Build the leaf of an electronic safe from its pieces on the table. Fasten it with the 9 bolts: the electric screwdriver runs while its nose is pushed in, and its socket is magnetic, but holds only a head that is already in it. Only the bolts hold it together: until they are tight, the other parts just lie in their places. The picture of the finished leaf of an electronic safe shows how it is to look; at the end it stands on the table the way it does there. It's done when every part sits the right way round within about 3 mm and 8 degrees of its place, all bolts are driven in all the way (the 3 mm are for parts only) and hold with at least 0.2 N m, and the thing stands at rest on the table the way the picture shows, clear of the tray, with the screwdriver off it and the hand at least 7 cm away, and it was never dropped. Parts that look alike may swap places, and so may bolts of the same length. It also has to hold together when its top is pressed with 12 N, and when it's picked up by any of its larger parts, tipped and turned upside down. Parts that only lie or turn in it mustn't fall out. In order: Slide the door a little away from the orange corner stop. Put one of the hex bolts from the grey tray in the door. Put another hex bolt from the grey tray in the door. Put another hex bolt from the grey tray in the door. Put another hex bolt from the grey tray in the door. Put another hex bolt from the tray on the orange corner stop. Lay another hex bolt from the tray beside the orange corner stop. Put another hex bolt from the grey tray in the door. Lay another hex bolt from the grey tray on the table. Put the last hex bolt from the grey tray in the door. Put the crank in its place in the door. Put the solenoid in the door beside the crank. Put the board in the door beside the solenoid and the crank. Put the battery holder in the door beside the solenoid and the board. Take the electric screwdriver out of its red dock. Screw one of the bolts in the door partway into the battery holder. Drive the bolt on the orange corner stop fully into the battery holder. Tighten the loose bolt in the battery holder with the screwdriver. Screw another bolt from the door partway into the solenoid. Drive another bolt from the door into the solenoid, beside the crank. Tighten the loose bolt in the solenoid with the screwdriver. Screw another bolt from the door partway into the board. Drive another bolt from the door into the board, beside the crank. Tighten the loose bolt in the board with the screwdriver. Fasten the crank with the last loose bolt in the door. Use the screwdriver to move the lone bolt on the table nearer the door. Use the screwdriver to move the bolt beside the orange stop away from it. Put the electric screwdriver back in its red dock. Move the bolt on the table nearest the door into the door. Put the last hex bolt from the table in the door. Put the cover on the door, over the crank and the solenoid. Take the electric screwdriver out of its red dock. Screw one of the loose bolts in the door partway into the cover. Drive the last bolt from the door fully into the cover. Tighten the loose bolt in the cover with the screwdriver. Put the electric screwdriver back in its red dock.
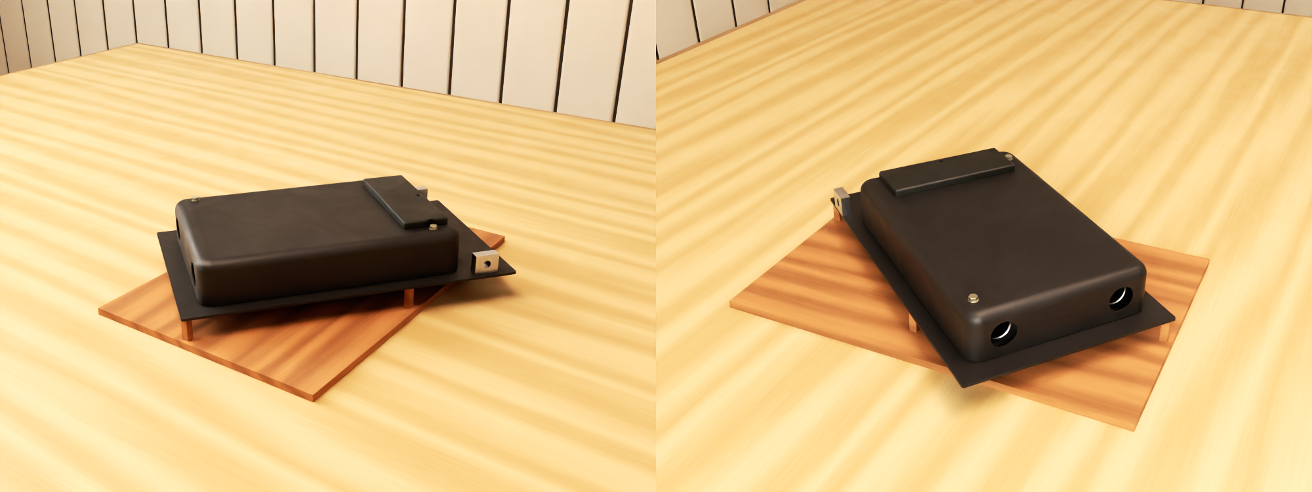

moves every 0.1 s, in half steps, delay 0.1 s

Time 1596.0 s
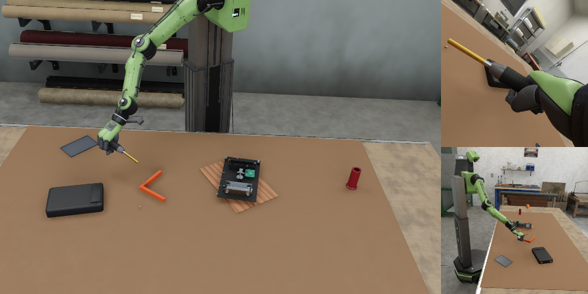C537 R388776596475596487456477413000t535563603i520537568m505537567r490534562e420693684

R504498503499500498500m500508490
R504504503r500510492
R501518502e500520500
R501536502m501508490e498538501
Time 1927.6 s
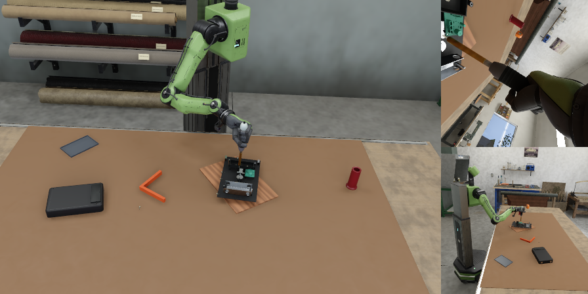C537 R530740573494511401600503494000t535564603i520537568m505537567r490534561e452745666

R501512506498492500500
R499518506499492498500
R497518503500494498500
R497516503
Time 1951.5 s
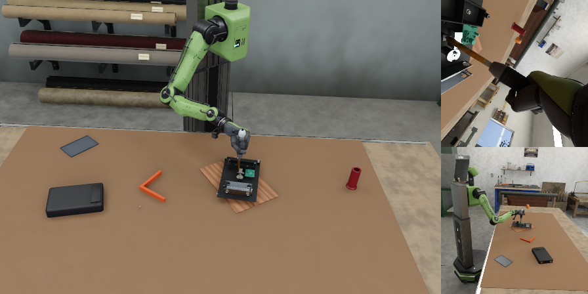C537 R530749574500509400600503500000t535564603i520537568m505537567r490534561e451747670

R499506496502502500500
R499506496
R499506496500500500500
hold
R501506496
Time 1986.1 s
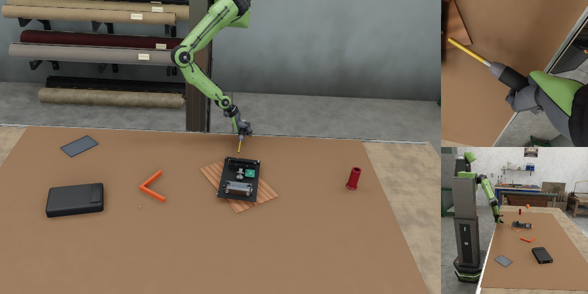C537 R552787663596520481483597517000t535564603i520537568m505537567r490534561e463697674

Ri502507490
hold
Rm500509492
hold
Ri501507490
hold
Rm501509492
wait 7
Ri500507490m499509491
hold
hold
hold
hold
hold
hold
Ri501508490
Rm501509492
hold
hold
hold
hold
Ri502507490
hold
hold
hold
hold
Rm499509492
hold
Ri501508490
hold
hold
Rm500509491
hold
hold
Ri501508490
hold
hold
hold
hold
hold
Rm501509492
hold
hold
Ri500508490
hold
hold
Rm500509491
hold
hold
Ri501507490
hold
hold
Rm499509491
hold
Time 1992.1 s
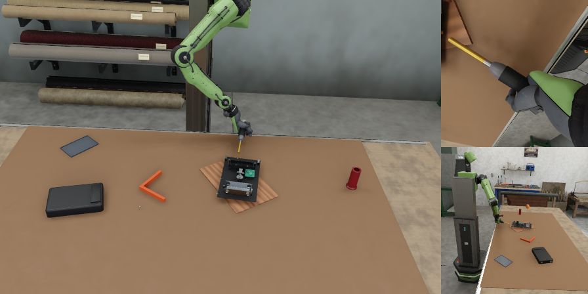C537 R552787663596520481483597517000t535564603i520537568m505537567r490534561e463697674

Ri501507490
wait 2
Rr500509492
R498500498m500509492
R498504492498500500500i502507490
R497506488
R497506486498498500500m501509491r499509491
R497506488
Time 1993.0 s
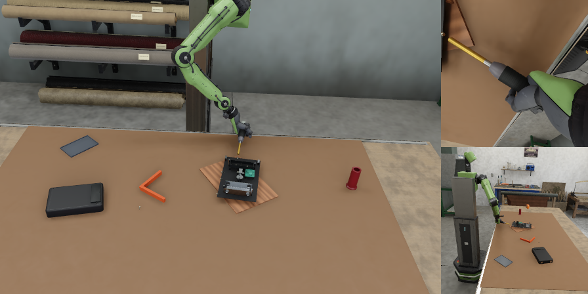C537 R551788661596519482483597516000t535564603i520538568m505537567r491535562e464697673

R497504490
hold
R498500498i501507490
hold
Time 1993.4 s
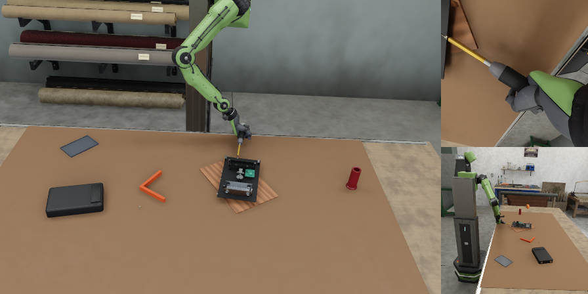C537 R551788659596519482484597516000t535564603i520538568m505537567r491535562e465697673

hold
hold
Rm499509491
Ri500508490
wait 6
Ri501507490
Rm501509491
Rr499508490
hold
hold
hold
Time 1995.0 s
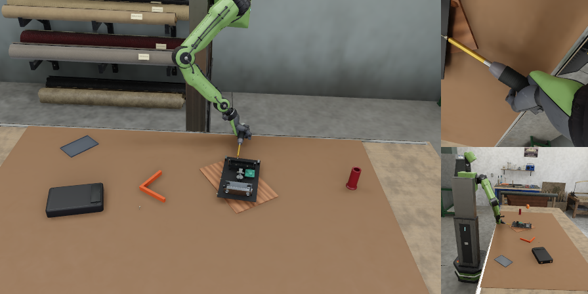C537 R551788659596519482484597516000t535564603i520537568m506537567r490534561e465697673

hold
Ri502507490r499509491
hold
Rm500509492
hold
hold
hold
Ri501508490m499509492
hold
hold
hold
hold
Ri500508490
hold
Rm500509492
hold
hold
Ri501507490
Rm501509491
hold
hold
Ri501507490
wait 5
Rr499509492
Rm500509492
Ri502507490
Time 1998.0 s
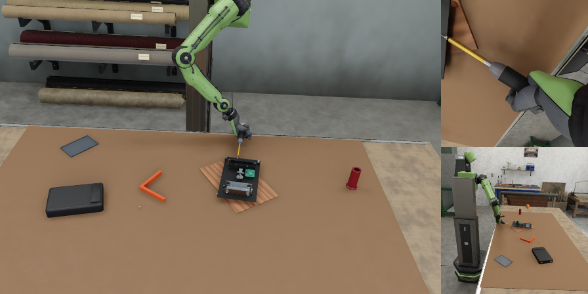C537 R551788659596519482484597516000t535564603i520538568m506537567r490534562e465697673

hold
hold
Rr500509491
hold
Ri501507490m499509491
hold
Rr499509491
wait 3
Ri500508490
hold
Rm500509492
hold
hold
Rm501509491
Ri501507490
hold
Rr499509490
R500496500
R500496498
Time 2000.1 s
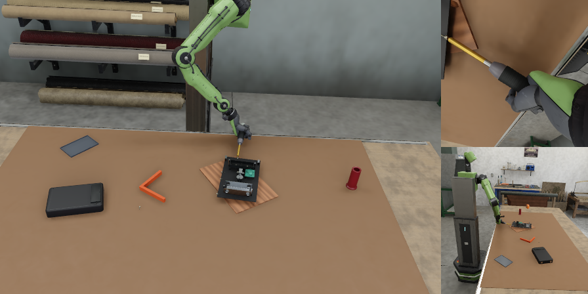C537 R551788659596519482484597516000t535564603i520538568m506537567r491534561e465697672

R498496498i501507490
R498498498
hold
hold
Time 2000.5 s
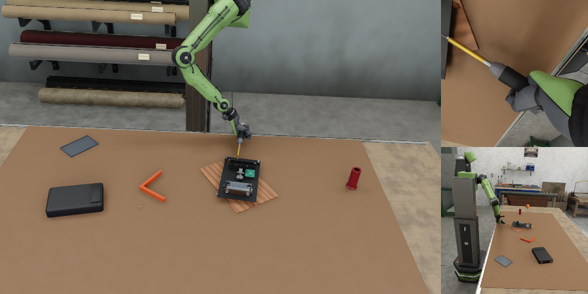C537 R551788659596519482483597516000t535564603i520538568m506537567r491534561e465697672

Rm500509492
hold
hold
hold
Rm499509491
hold
hold
hold
Rr499509491
Ri502507490m500509492
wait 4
Rm501509492
R500500500i501507490
R500500498
R500500498
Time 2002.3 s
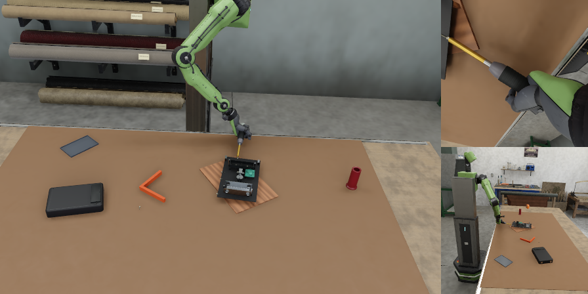C537 R551788659596519482484597516000t535564603i520537568m506537567r490534561e465697672

R502500498
R502500498498500500500
Ri500508490m500509491
R500500500
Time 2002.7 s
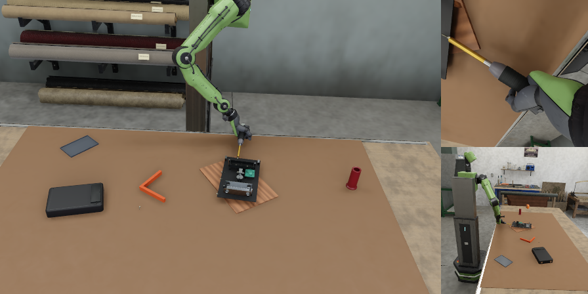C537 R551788658597519482484598515000t535564603i520537568m506537567r490534561e465697672

R500500500
hold
Rm499509492
R498500500
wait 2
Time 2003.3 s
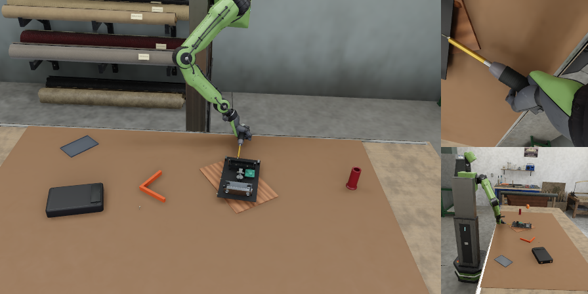C537 R551789658597519482484598515000t535564603i520538568m505537567r490534561e465697672

R500498500i501507490
hold
hold
Rm501509491r500509491
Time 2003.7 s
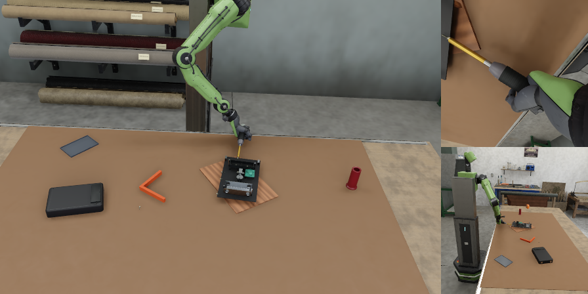C537 R551789658597519482484598515000t535564603i520538568m505537567r490534561e465698672

hold
Ri502507490
hold
hold
Rr499509491
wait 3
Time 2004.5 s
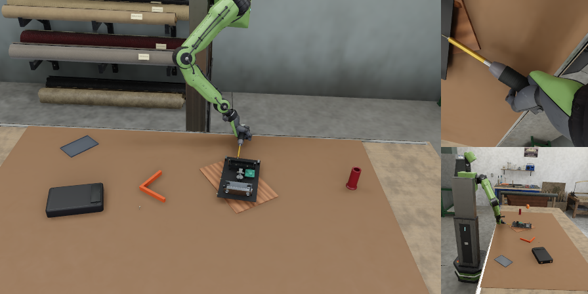C537 R551789658597519482484598515000t535564603i520537568m506537567r491534561e465698672

Ri501507490
hold
Rm499509492
Ri500508490
R498496500
hold
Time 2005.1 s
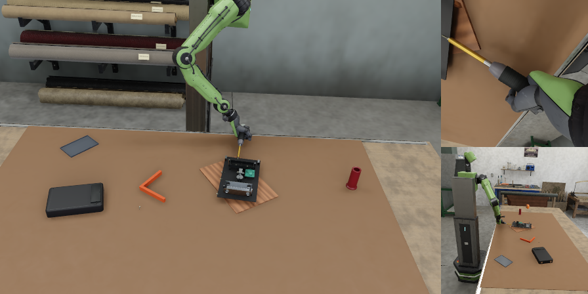C537 R551789658597519482484598515000t535564603i520538568m505537567r491534561e465698672

R498498498
R498498500r499509491
hold
hold
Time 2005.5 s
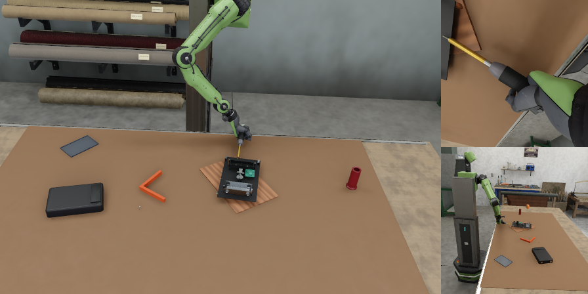C537 R551789658597519482484598515000t535564603i520538568m505537567r490534561e465697672

Rm501509491
Ri501507490
R500498500
hold
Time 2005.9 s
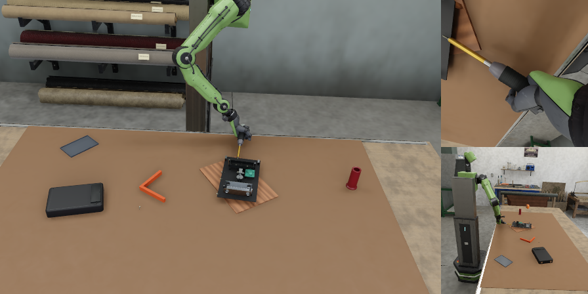C537 R551789658597519482484598515000t535564603i520538568m506537567r490534561e465697672

hold
hold
hold
Ri502507490
hold
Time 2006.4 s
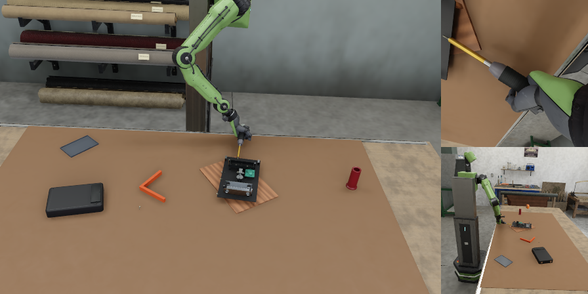C537 R551789658597519482484598515000t535564603i520538568m506537567r490534561e465697671

Rm500509492
hold
hold
hold
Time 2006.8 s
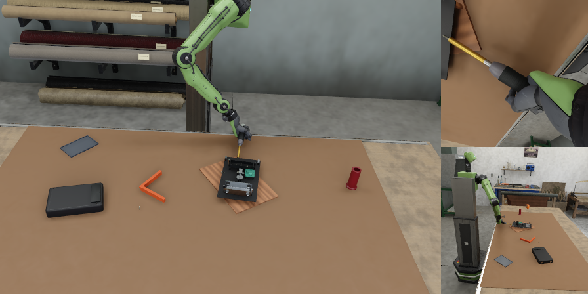C537 R551789658597519482484598515000t535564603i520537568m506537567r490534561e465697671

Ri501507490
Rm499509492
hold
Ri500508490
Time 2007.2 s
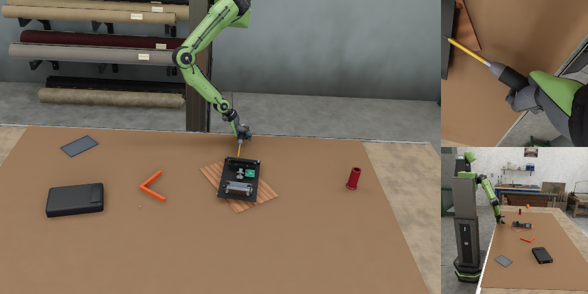C537 R551789658597519482484598515000t535564603i520537568m505537567r490534561e465697671

R500498500
hold
hold
hold
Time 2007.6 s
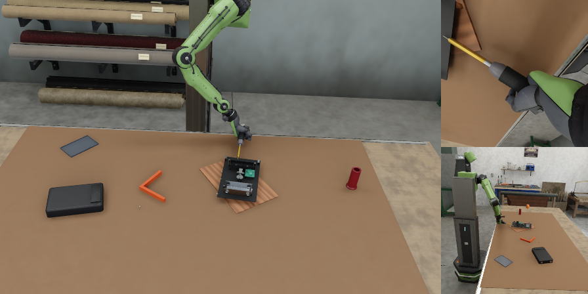C537 R551789658597519482484598515000t535564603i520538568m505537567r490534561e465697671

hold
R498498502m501509491
R498498504i501507490
R500498506
R502496506
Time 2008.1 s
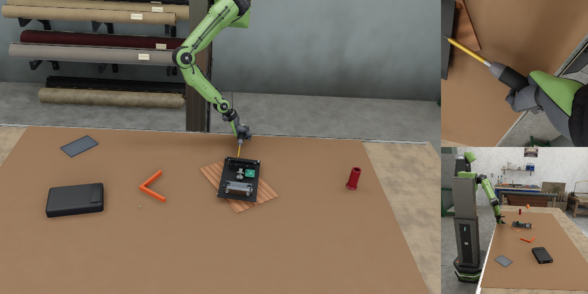C537 R551789658597519482484597515000t535564603i520538568m506537567r490534561e465697671

R502494504500500502500
R502492504
R502490502i502507490
R502492500
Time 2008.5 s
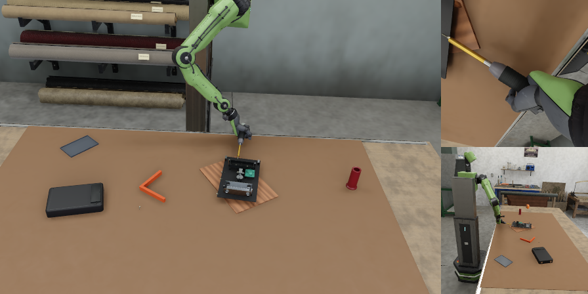C537 R551788659597519482484597516000t535564603i520538568m506537567r490534561e465696671

R502494500500500500500
hold
R500498502
hold
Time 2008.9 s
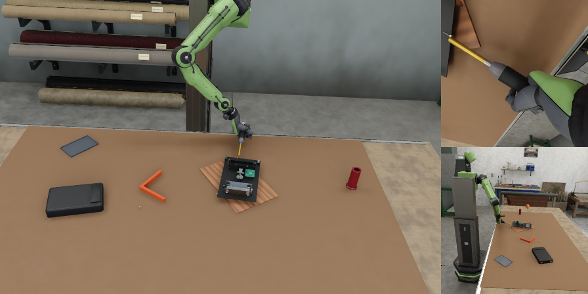C537 R552787659597519483484597516000t535564603i520537568m506537567r490534561e465696671

Ri501508491m499509492
hold
hold
hold
Ri500507490
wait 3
Rm501509491
Ri501507490
hold
hold
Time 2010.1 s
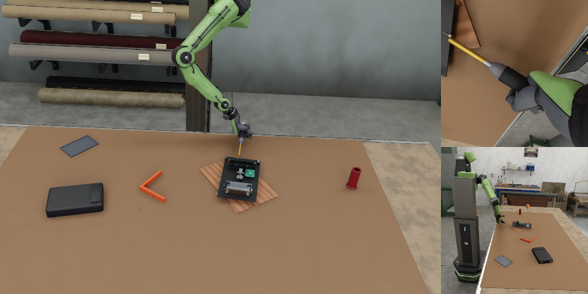C537 R552787659597519483484597516000t535564603i520538568m506537567r490534561e465696671

hold
hold
hold
hold
hold
hold
Rm500509492
hold
hold
hold
Ri502507490
hold
hold
Ri501507490m499509492
hold
hold
hold
hold
hold
Rm500509491
hold
hold
hold
Ri500507490m501509492
hold
hold
hold
hold
Ri501507490
hold
Rr500509491
Rm500509491
hold
hold
Rr499509491
Rm499509492
hold
hold
hold
hold
hold
hold
Rm500509491
hold
hold
Rm501509492
hold
hold
Rr499509491
hold
hold
hold
hold
hold
Rm500509491
Ri502507490
hold
hold
Ri501507490m499509492
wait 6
Rm500509492
Ri500507490
hold
hold
hold
Ri501507490m501509491
hold
hold
hold
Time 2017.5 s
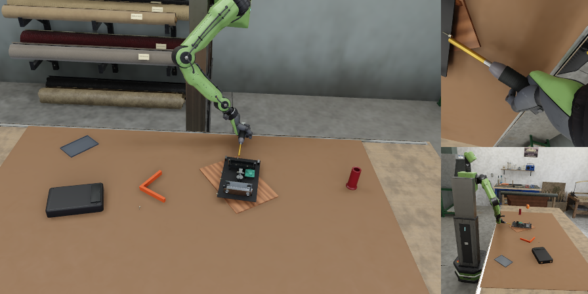C537 R552787659597519483484597516000t535564603i520538568m505537567r490534561e465696671

hold
hold
hold
hold
Rm500509492
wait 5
Rm499509492
hold
hold
R498496500500500504500
R494476496501502512500
R488456491503504520500
R482442495505504528500
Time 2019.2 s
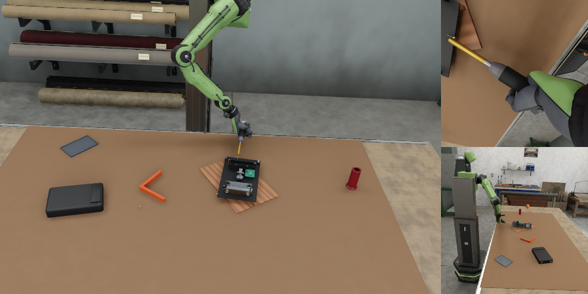C537 R551784658595524482479596517000t535564603i520538568m505537567r490534561e465694669

R478438503504506530500m501509491
R477440513502506530500i502507490
R479446517501506526500
R487466513
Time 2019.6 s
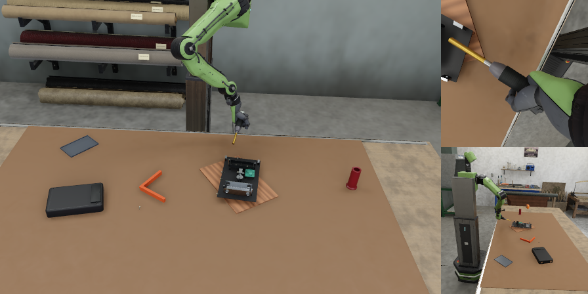C537 R545772660587545479459589521000t535564603i520537568m506537567r491534561e469675650

R496486506500502506500i501507490
hold
R500498500500500500500
hold
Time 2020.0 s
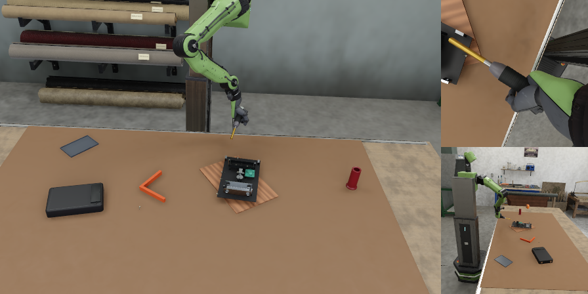C537 R545770660586547478457588522000t535564603i520537568m506537567r491534561e470674648

hold
hold
R500498502 B500500506
R506494502498496500500i500507490m499510492 B500500519
R516490505498492498500 B500500531
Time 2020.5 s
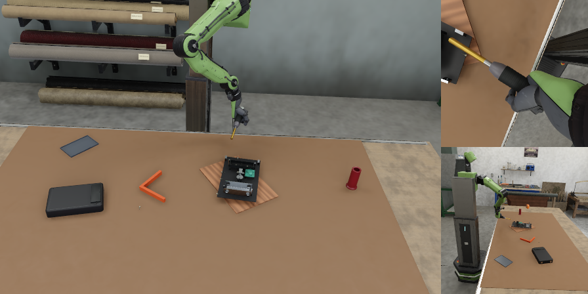C537 R545770660586547478458588522000t535564603i520537568m506537567r491534561e470674648

R520488507498492498500 B500500530
R508492505 B500500517
R490502499500504502500
R479508493501508504500i501507490
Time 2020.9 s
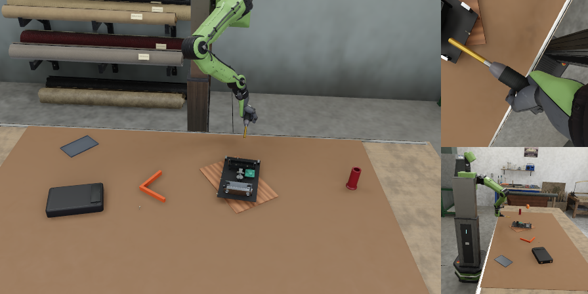C537 R555769665589545488457589516000t535564603i520538568m505537567r490534561e479674645

R481506493
R490502497499504504500m501509492
hold
R500498500
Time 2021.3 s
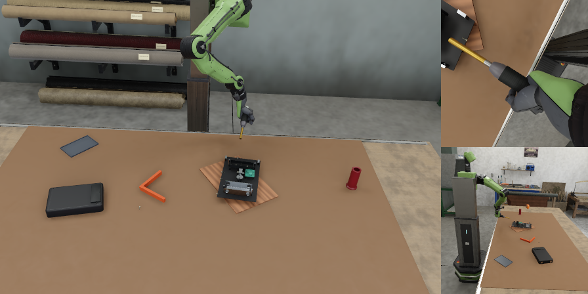C537 R552770663587547485456588518000t535564603i520538568m505537567r490534561e478674646

hold
hold
hold
hold
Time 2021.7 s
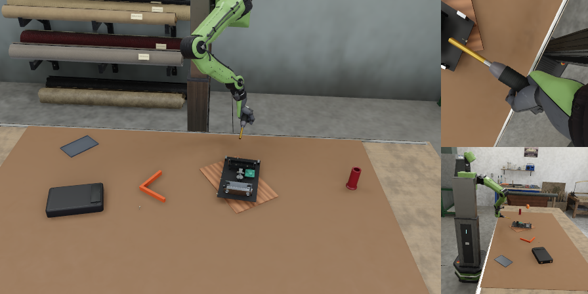C537 R552770663587547484456588519000t535564603i520538568m506537567r490534561e478674646

hold
hold
Rm500509491
hold
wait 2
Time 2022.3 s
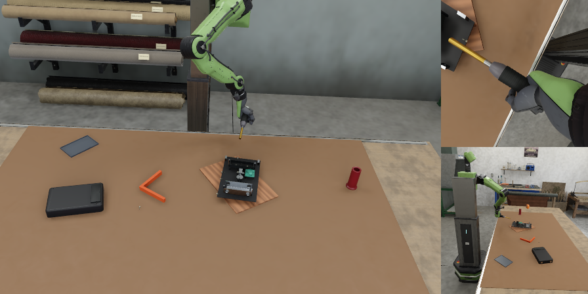C537 R552770663587547484456588519000t535564603i520538568m506537567r490534561e478674646

hold
hold
hold
hold
Rm499509492
hold
Ri502507490
hold
hold
Ri501507490m500509492
hold
hold
hold
Rm501509492
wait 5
Ri500507490
hold
Rm500509492
hold
hold
Rm499509492
hold
Ri501507490
hold
hold
hold
hold
Rm501509491
hold
R500508498498500498500
R501532492497500492500
